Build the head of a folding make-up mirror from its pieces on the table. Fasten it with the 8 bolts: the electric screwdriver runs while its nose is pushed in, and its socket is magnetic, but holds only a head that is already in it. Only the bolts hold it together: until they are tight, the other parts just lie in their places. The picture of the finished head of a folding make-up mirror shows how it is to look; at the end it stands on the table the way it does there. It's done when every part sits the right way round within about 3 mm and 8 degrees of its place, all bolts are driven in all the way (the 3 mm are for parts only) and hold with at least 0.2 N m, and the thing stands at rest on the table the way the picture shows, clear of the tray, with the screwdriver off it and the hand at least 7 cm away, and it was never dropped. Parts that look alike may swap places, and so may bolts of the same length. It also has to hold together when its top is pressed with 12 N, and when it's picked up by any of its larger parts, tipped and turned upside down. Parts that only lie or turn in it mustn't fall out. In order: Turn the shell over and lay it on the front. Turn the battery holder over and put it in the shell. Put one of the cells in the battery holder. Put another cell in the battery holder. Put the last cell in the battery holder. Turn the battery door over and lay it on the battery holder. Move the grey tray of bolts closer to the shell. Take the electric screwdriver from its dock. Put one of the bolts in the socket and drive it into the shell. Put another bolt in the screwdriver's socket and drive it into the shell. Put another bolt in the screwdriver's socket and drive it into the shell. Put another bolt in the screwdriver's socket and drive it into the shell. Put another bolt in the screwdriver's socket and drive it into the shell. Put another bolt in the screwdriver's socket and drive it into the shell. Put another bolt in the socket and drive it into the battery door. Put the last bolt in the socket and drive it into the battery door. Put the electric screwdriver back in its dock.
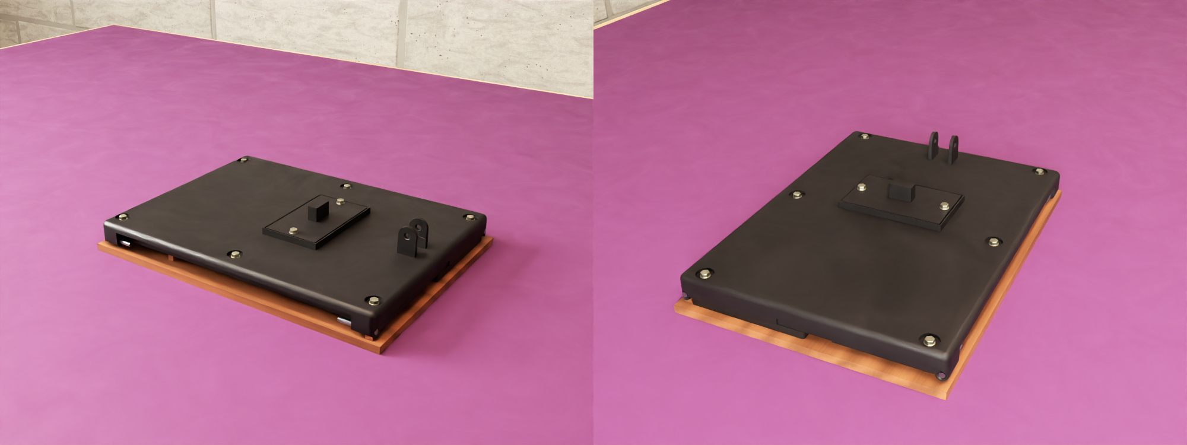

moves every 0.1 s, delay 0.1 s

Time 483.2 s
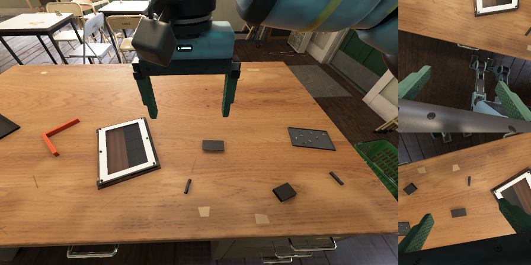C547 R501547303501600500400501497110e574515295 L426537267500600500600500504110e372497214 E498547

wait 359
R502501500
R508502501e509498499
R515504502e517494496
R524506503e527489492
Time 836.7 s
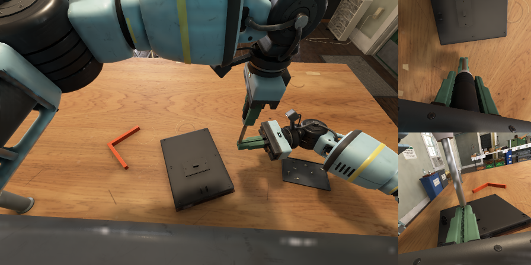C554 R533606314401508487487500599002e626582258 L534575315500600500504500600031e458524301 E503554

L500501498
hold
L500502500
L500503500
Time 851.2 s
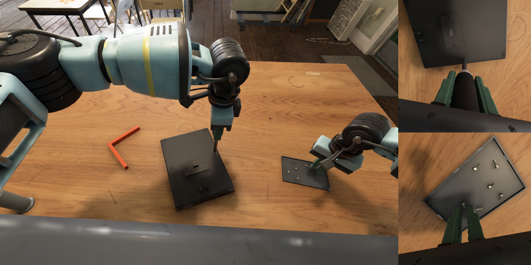C554 R603634308500600499424501565010e643558246 L518599321500600500504500600031e443537304 E503554

R502506501500508500500 L501503499
R502508501500509500500 L502505499
R501507500e499500503 L502506499
R500505500 L501505499e502500500
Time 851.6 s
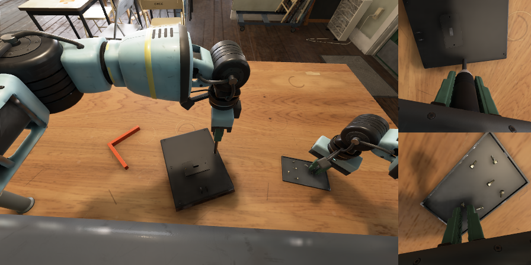C554 R604636308500600499430501572010e643559246 L519600320500600500504500600031e443539304 E503554

R500501500500500500497 L500503500
R500500500500500500507 L501501500
L501501500
L502501501
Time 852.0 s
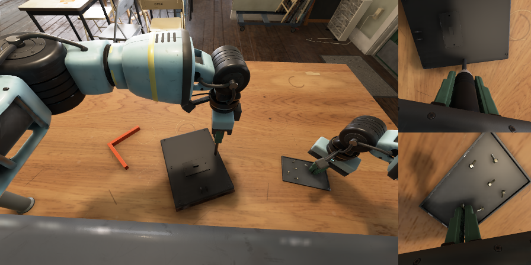C554 R604637308500600499431501572007e643558247 L519602320500600500504500600031e444539304 E503554

L502500501
L502499500
hold
L500500499
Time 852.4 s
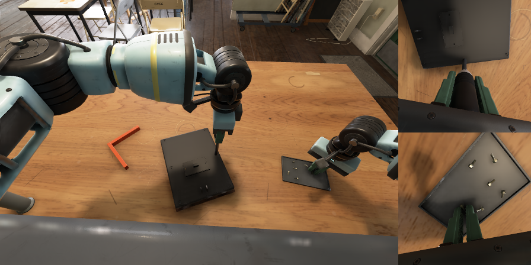C554 R604637308500600499430501572007e643558247 L519602320499600500504500600031e445539304 E503554

R500500500500500500503 L498500498
R500500500500500500503 L497500498
R500500500500500500497 L497499498
L499499499
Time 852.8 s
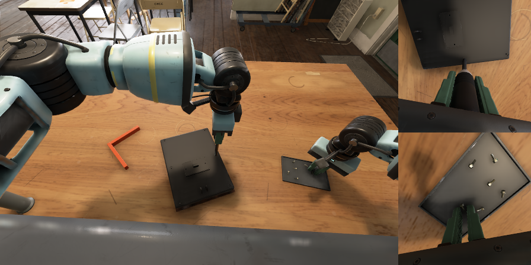C554 R604637308500600499430501572004e643558247 L519602320500600500504500600031e443539304 E503554

L501500501
L501500502
L500500501
hold
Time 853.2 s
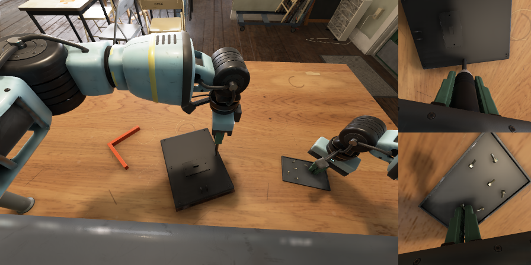C554 R604637308500600499430501572004e643558247 L519603320500600500504500600031e444539304 E503554

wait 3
R499500499 L500500500
L500501500
R499501499 L500503500
L500504500
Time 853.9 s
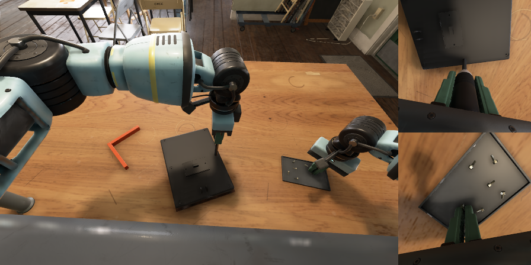C554 R603637308500600499430501572004e643558247 L519603320500600500504500600031e444539304 E503554

R499502499 L500505499
L501505499
L501504498
R499502499499500500500 L501504498
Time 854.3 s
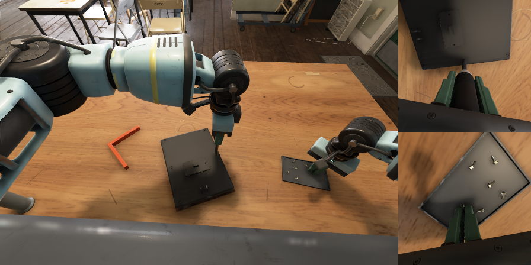C554 R603637308500600500431500572004e643559247 L519604320500600500504500600031e444540305 E503554

hold
R499502499499500500497
L500504500
hold
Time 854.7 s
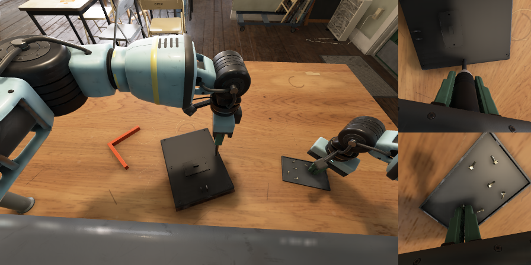C554 R603637308501600499431501572002e643559247 L519604320499600501504499600031e444540305 E503554

R500502499500500500500 L500503501
L500504501
R500502499500500500507 L500504502
L500504502
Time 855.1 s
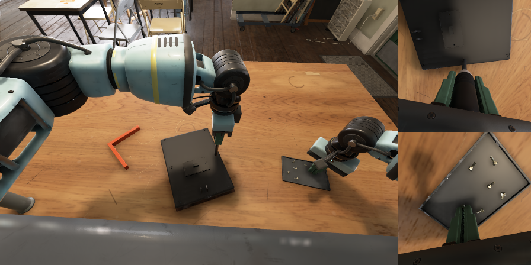C554 R603637308501600499431501572001e643559247 L519604320500600500504500600031e444540305 E503554

hold
hold
L500504500
hold
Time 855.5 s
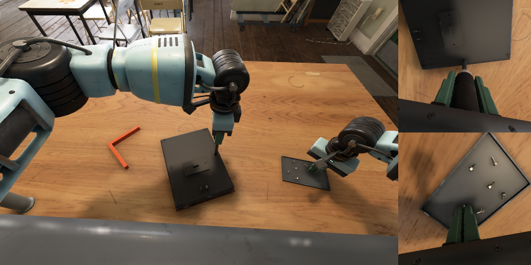C554 R603637308501600500431501572002e643559247 L519604321500600499504501600031e444540305 E503554

R500501500 L500504499
R500499501
R500490500
R500478500
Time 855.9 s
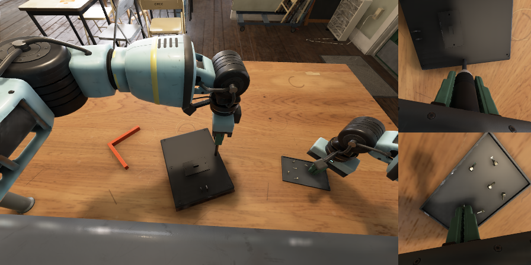C554 R603637308501600499431501572002e643558247 L519604320500600500504500600031e444540305 E503554

R499468500499500501500
R496462501499501504500
R485469503498505511500
R474480505496508519500 L499503500
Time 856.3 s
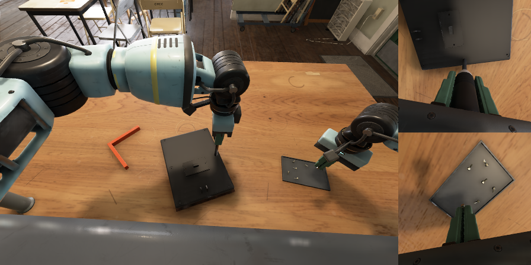C554 R601622308496600499432498573002e645554245 L519604320500600500504500600031e444540305 E503554

R466489506494510524500
R462492507493511527500
R461492507492511528500
R462490506491511528500
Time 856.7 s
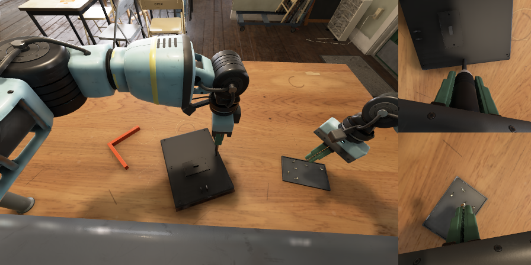C554 R586617310459591493448483584002e643557247 L519604320500600500504500600031e444540305 E503554

R463489506490511527500e495510506 L500504500
R463489506489509527500
R463490506488508527500
R463490506487508528500 L500504500
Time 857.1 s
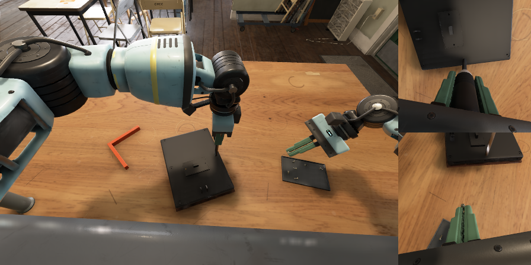C554 R569612313425565489469481593002e640563250 L519604320500600500504500600031e444540305 E503554

R464489506486506528500
R466488506485505527500
R469489505486504524500
R472491504488503521500
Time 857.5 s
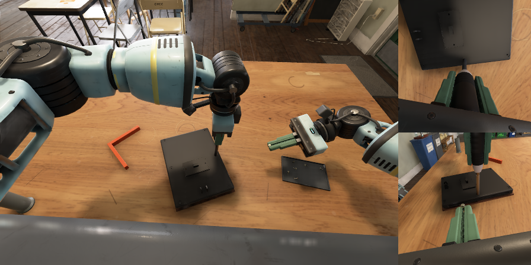C554 R554607315405527486484493598002e633574254 L519604320500600500504500600031e444540305 E503554

R482494503492502515500
R492497502497501507500e495505504 L500504499
R498499501499500502500
L500504500
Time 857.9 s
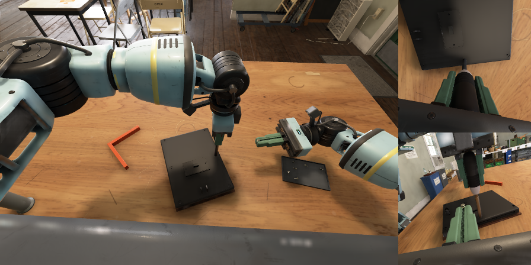C554 R547604317401508487487500599002e630578256 L519604320500600500504500600031e444540305 E503554

hold
hold
hold
hold
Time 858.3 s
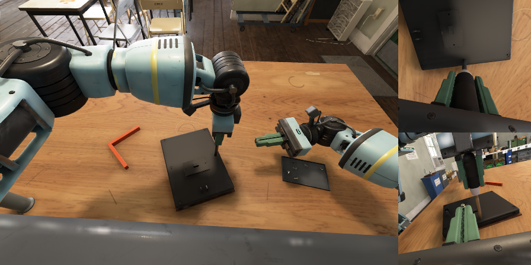C554 R547604317401508486486500599002e630578256 L519605320500600500504500600031e444540305 E503554

hold
hold
hold
hold
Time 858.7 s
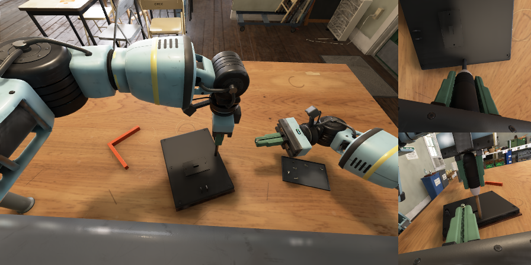C554 R547604317401508486486500599002e630578256 L519605320500600500504500600031e444540305 E503554

hold
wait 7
L500501500500498500500
L499499500500496500500
L499498500500495500500
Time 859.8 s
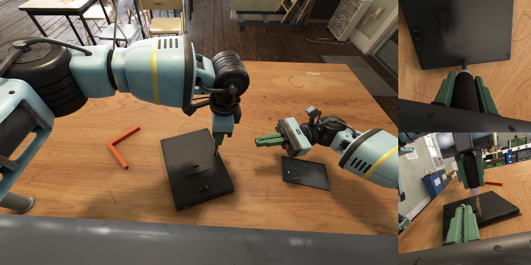C554 R547604317401508486486500599002e630578256 L519604320500600500502500600031e444540305 E503554

L500497500500496500500
L500494500
L500492500
hold
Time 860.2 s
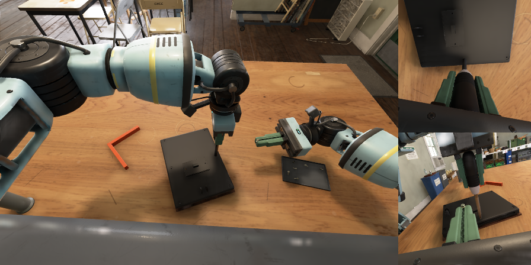C554 R547604317401508486486500599002e630578256 L519603320500600500497500600031e444539304 E503554

hold
hold
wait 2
L500498500
L500495500
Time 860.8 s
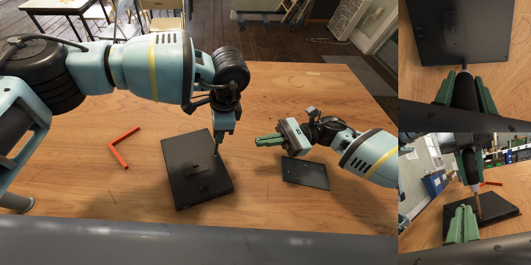C554 R547604317401508486486500599002e630578256 L519602320500600500497500600031e444539304 E503554

L500491500
L500487499
L500481499
L500475500
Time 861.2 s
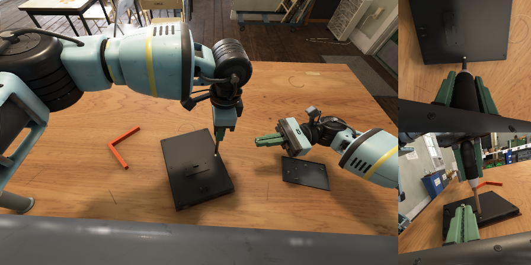C554 R547604317401508486486500599002e630578256 L519596320500600500497500600031e444536304 E503554

L502471501
L504469500500501500500
L507467499500502500500
R499500500 L509467499500503500500
